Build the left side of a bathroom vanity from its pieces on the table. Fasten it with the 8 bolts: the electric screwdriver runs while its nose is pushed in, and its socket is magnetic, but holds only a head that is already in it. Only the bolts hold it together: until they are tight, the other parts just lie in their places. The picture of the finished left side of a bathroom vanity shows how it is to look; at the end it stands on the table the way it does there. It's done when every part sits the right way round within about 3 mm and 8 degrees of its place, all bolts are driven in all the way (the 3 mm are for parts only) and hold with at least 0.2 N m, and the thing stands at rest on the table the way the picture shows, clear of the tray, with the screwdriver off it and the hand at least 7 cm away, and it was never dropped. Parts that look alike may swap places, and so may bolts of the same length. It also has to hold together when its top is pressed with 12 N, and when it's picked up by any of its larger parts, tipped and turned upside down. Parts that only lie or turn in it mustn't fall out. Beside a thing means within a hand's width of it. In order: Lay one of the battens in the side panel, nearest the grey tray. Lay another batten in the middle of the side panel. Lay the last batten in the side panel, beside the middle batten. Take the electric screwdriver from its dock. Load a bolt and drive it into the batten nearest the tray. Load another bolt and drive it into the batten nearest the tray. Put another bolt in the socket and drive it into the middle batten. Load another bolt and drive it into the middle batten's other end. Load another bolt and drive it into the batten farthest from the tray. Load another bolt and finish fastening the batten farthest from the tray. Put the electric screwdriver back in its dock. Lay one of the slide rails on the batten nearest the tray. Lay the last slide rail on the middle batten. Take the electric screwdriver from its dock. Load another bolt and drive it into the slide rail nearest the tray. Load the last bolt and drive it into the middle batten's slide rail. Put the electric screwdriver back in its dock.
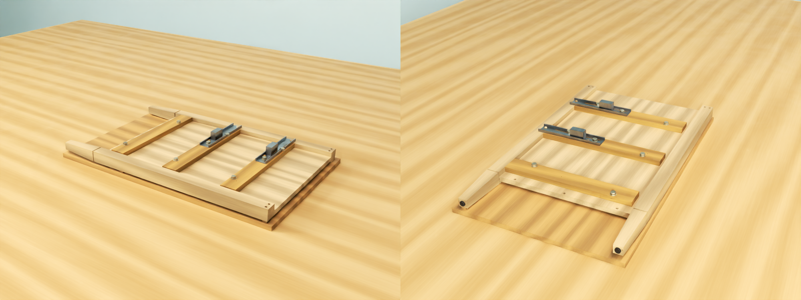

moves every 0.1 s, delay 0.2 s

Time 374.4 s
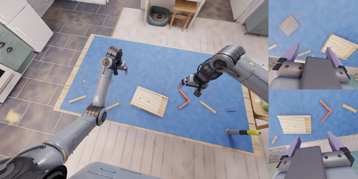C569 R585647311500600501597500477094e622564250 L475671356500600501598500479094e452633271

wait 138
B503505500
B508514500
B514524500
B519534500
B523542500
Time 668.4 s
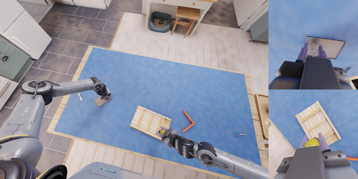C568 R544685246462586534570502571036e636587201 L438722317499600503413501450037e396599284

R500504500 L501508502500508500483
R500504500501500500500 L500509501500506500500
R501504500 L500509500500503500500
L500507500500502500500
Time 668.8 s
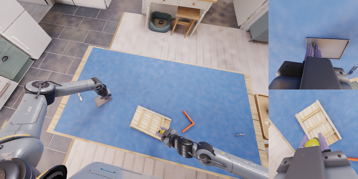C568 R544686246462586534570502571036e635588201 L439725318500600503409501459010e398600284

L499504501
hold
hold
L499501500500500501490
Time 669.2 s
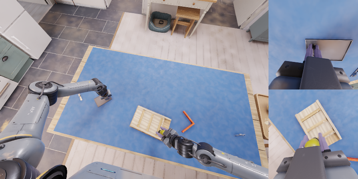C568 R544686246462586535570502572036e635588201 L439727317500600503408501461010e400602284

R500503501
hold
hold
hold
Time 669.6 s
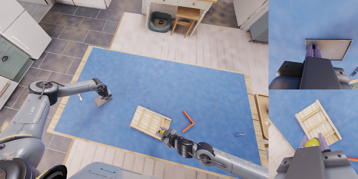C568 R544687246462586534570502572036e635588201 L439727318499600503408500461003e400602285

hold
hold
hold
R501503500
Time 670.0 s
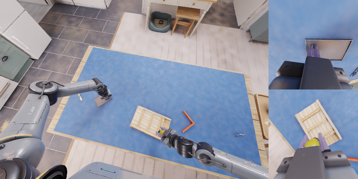C568 R544687246462586534570502572036e635588201 L439727318499600503408500461002e400602285

hold
R500503501
hold
hold
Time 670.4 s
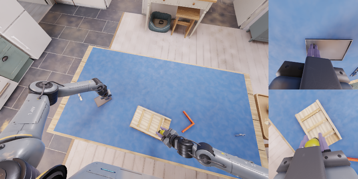C568 R544687246462586535570502572036e635588201 L439727318499600503408500461002e400602285

R501503501
hold
hold
R500502500
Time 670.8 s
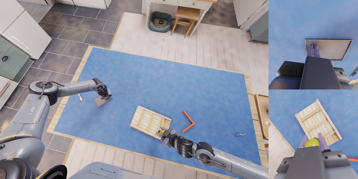C568 R544687246462586534570502572036e635588201 L439727318499600503408500461002e400602285

hold
hold
hold
R500503501
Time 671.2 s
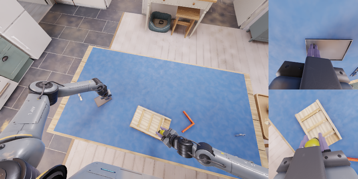C568 R544687246462586535570502572036e635588201 L439727318499600503408500461002e400602285

hold
hold
R501503500
hold
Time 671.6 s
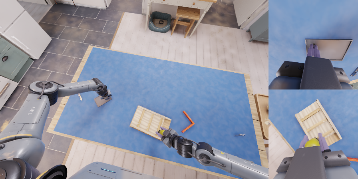C568 R544687246462586534570502572036e635588201 L439727318499600503408500461002e400602284

hold
hold
hold
hold
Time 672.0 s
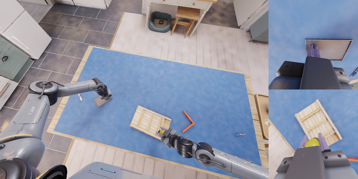C568 R544687246462586535570502572036e635588201 L439727318499600503408500461002e400602284

hold
R500503501
hold
R500503501
